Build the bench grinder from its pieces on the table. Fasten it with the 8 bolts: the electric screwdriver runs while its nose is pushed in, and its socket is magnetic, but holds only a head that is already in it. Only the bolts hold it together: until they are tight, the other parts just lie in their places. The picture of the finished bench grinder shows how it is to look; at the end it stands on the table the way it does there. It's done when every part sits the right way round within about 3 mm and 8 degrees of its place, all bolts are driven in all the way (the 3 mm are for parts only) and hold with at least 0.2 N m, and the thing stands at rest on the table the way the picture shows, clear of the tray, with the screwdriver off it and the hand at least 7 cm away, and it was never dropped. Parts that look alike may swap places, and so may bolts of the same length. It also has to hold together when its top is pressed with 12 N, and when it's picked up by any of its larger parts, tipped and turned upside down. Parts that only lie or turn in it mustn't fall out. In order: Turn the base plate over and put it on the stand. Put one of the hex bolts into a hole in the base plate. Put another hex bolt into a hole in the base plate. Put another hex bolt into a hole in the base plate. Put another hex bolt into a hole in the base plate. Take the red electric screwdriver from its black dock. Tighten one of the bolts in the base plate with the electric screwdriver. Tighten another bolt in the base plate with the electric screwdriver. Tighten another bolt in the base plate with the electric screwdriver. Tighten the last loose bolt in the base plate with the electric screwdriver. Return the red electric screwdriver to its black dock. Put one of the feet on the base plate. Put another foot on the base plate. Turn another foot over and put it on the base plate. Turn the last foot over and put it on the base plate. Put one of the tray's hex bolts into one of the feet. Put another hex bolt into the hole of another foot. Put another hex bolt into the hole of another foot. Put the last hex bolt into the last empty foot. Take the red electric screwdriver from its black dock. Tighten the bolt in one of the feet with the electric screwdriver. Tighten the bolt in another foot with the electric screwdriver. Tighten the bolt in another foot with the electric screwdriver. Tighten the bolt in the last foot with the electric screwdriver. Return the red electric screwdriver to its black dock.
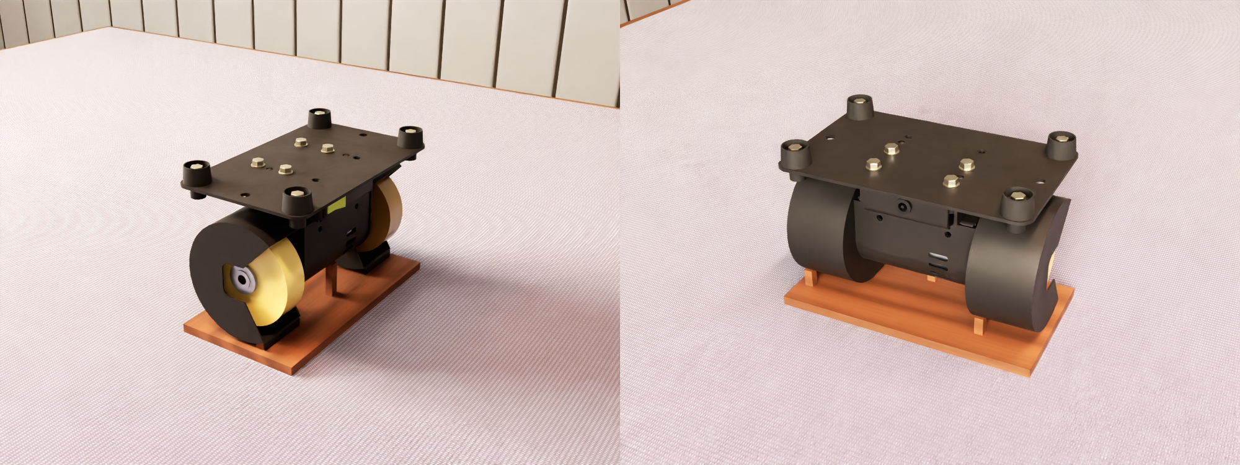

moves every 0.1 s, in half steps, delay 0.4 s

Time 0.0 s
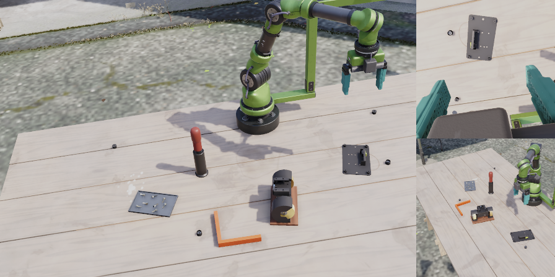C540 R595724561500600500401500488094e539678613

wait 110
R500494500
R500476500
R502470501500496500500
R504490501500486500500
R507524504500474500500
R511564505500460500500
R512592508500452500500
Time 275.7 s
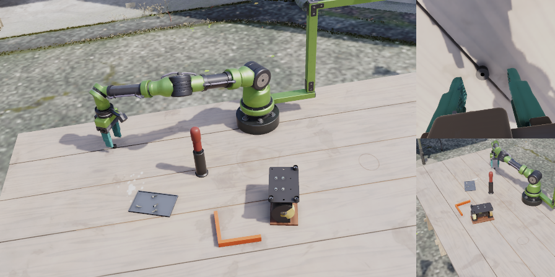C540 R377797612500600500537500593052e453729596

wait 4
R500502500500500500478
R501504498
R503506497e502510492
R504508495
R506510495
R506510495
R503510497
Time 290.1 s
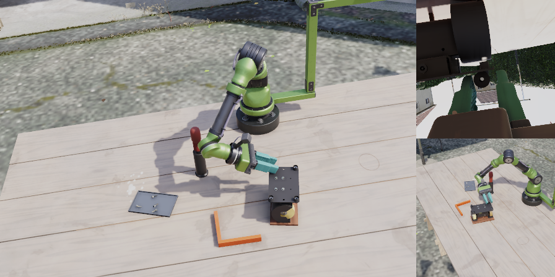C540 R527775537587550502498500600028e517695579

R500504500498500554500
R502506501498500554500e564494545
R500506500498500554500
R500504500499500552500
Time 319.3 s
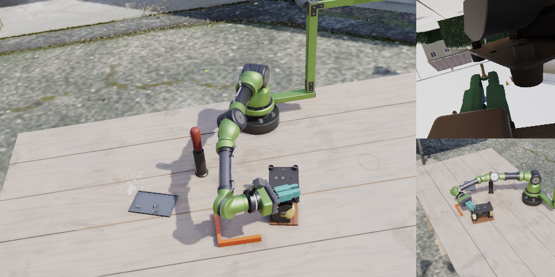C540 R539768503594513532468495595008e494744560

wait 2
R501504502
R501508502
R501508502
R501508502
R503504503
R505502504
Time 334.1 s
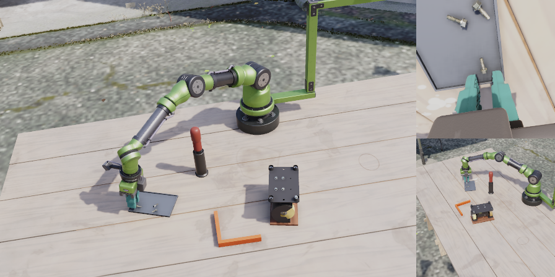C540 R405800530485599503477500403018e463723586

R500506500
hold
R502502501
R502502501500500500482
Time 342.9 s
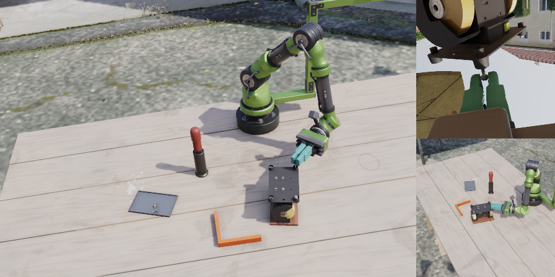C540 R541770535438503422578501438008e559694598

R506502506
R504500507
R502500507
R498498508
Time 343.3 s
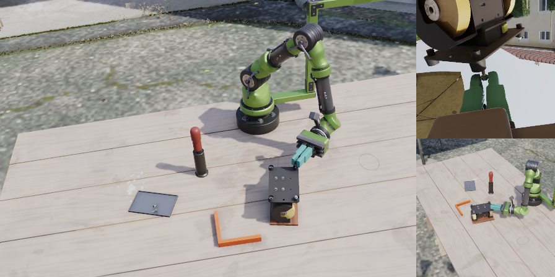C540 R541770534438503422578501438008e559695597

R496498507
R494500505
R494500500
R492500498
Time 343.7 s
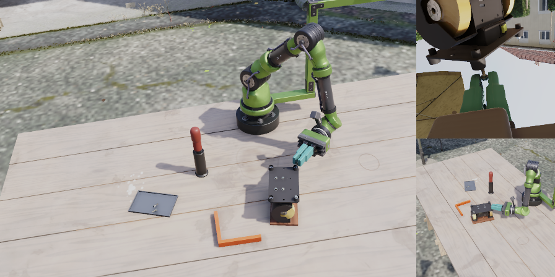C540 R542770535438503422578501438008e560695598

R493500496
R495500494
R500500494
R502500492
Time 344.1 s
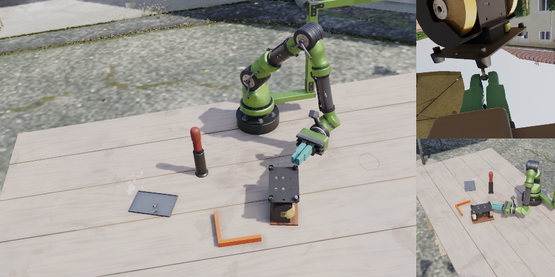C540 R541770536438503422578501438008e560694598

R504500493
R508500494
R506500500
R500500506
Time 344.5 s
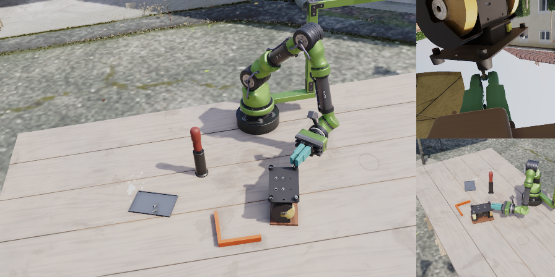C540 R540770535438503422578501438008e559694598

R498500508
hold
R499502502
R500504500
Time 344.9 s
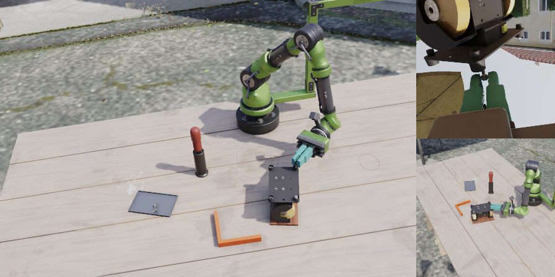C540 R541770534438503422578501438008e560695597

R500506500
R500506500
R500506500
R500506500
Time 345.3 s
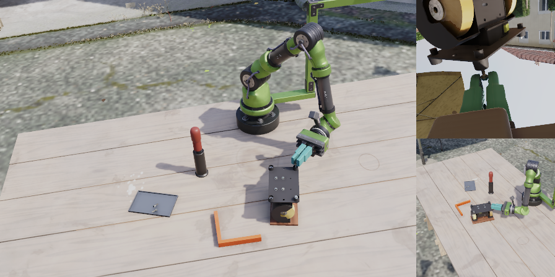C540 R541770535438503422578501438008e560695598

hold
hold
hold
hold
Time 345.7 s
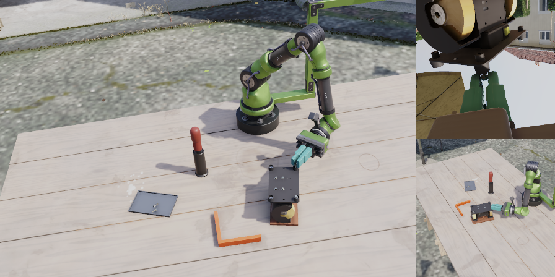C540 R541771535438503422578501438008e560696597

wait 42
R500500500500500500514
R500498500500500500508
hold
R500500500
hold
hold
hold
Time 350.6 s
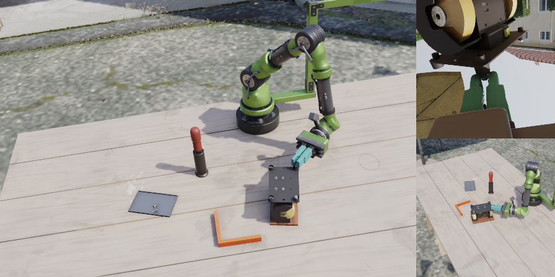C540 R541772535438503422578501438008e560696597

R500490500
R498476499
R494456500500504500500
R490438499499508498500e457458524
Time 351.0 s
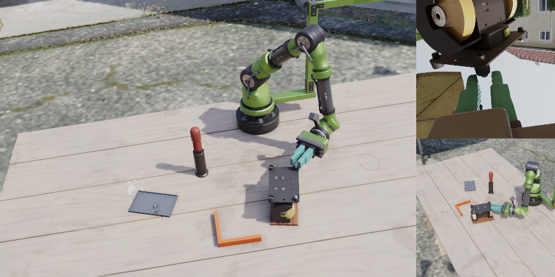C540 R541772535438503422578501438016e560696597

R472448496495518488500
R450472493493532481500
R433488494491544476500
R422496495485550473500
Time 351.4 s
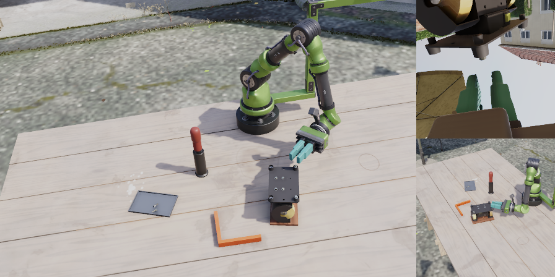C540 R540765535436503423577501436016e558692600

R421502497484552472500
R425506500484552472500
R429508501483554474500
R432510502481554473530
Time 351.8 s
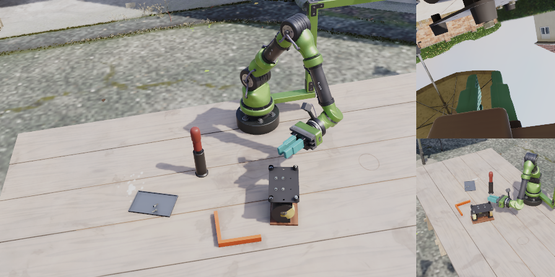C540 R528759534419510442557486419016e549687600

R432510502479552475500
R432510502478552476500
R436514503478552476500
R440516505476552476500
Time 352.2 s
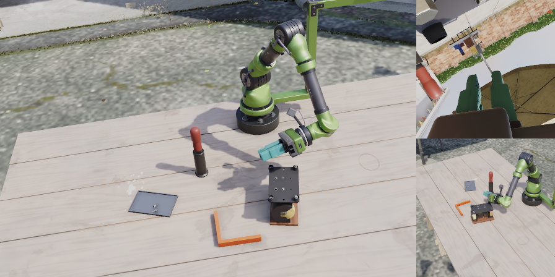C540 R512760534406523476515466407016e544688594

R441516503475552478500
R439518502475552480500
R439520500472552481500e447510475
R442520497472550481500
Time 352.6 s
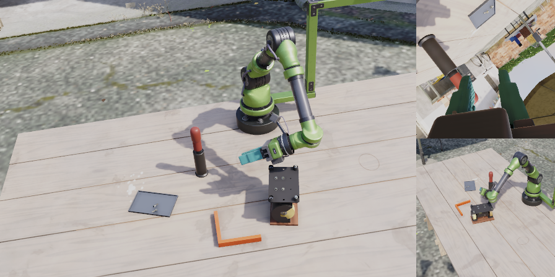C540 R498763535408539509471451418039e537690588

R445524496472550481500
R445524494472552483500
R444526491471552485500
R445526489471552485500
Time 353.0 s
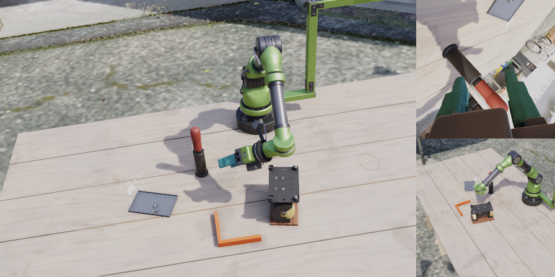C540 R484767535425556534435444448046e527692582

R443526487471552487500
R442526484469552486500
R440526486468552488500
R437526487468550488500
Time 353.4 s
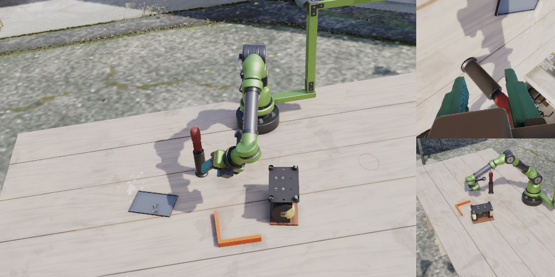C540 R472773534449573545416447490046e515696577

R436526484468550488500
R434524482467552490500
R428524482467552490500
R424524483467552492500
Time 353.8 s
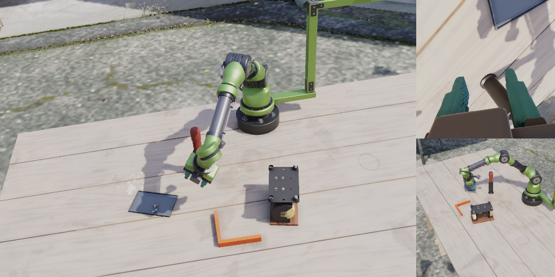C540 R459778531474587542417458536046e502701575

R423524485467550492500
R427524486469546493500
R441536488475536494500
R461548492482524497500
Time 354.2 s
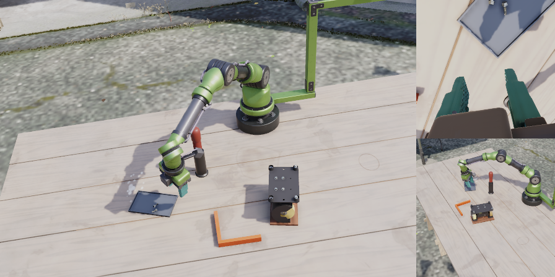C540 R443784527495597525437478574046e488707576

R480544496490512499500
R494532498
R501518498
hold
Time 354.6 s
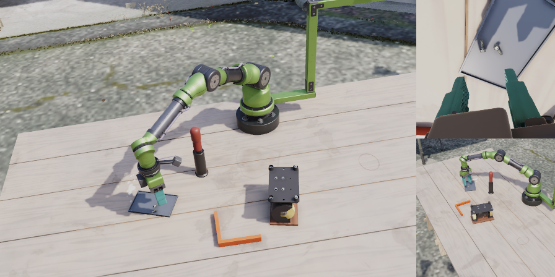C540 R429791525505600504463498593046e476713579

hold
hold
hold
hold
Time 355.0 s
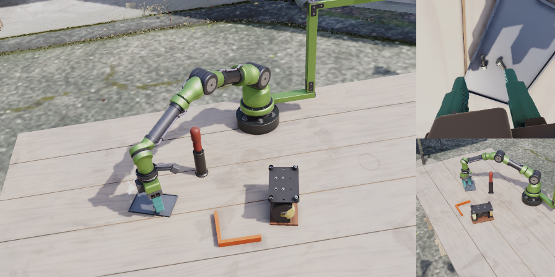C540 R427797524505600501467501594046e474715579

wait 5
R500502500500502500466
R501506498
R501510498500502500500
R501512498500502500500
R502510499500502500500
hold
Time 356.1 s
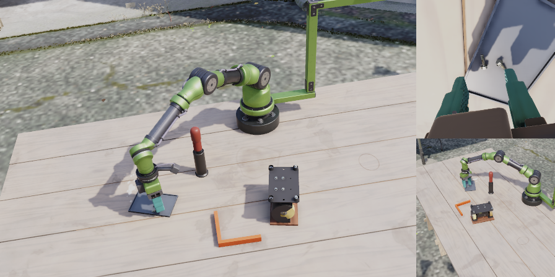C540 R428797524505600501467501594046e474715579

R500502500
R498506499
R498510499
R500510500
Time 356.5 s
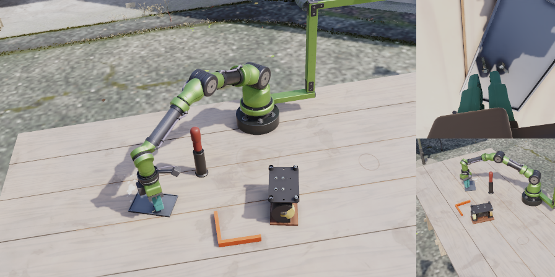C540 R428799524505600501468501595012e474717579

R500510500
R500508500
R500506500
R500504500
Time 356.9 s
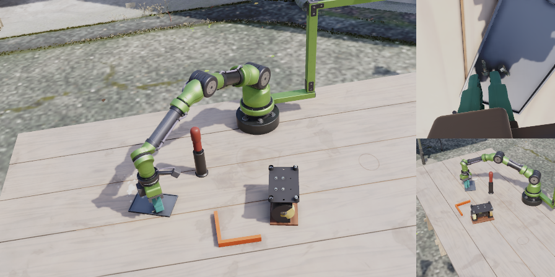C540 R428801524505600501468501595012e473717579

hold
R500504500500500500488
hold
hold
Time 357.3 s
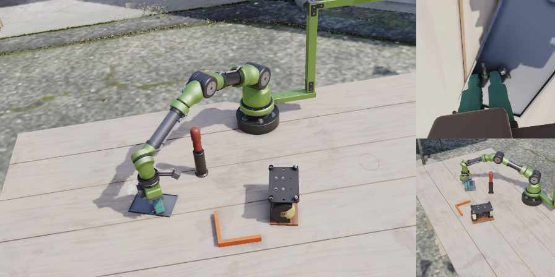C540 R428802524505600501468501595012e473718578

hold
hold
hold
hold
hold
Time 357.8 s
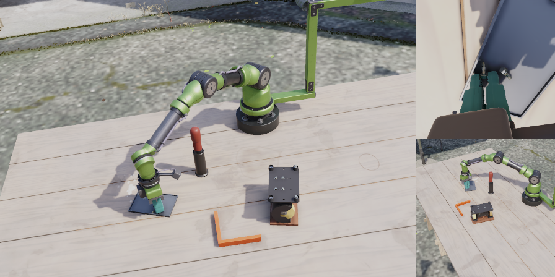C540 R428802524505600501468501595008e473718578

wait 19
R501492502
R501476502
R515454498501502496500
R535440494502504488500
R560444487501504475500
R585458482501506463500
R603466479501508454500
R609468479502510453500e494508500
